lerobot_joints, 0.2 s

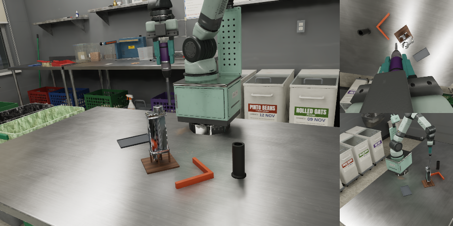R joints -70 33 -84 110 -145 -70 131, 395 30 381, -1 0 -100, 39 -92 0, 32. Camera 1164 505 480, -81 -50 -29, -50 86 -9
{"j1.pos": -70.2, "j2.pos": 32.7, "j3.pos": -83.7, "j4.pos": 109.7, "j5.pos": -145.3, "j6.pos": -70.5, "j7.pos": 131.4, "grip.pos": 34}

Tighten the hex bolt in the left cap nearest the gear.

{"j1.pos": -69.3, "j2.pos": 31.0, "j3.pos": -85.2, "j4.pos": 110.0, "j5.pos": -147.1, "j6.pos": -70.8, "j7.pos": 131.1, "grip.pos": 23}
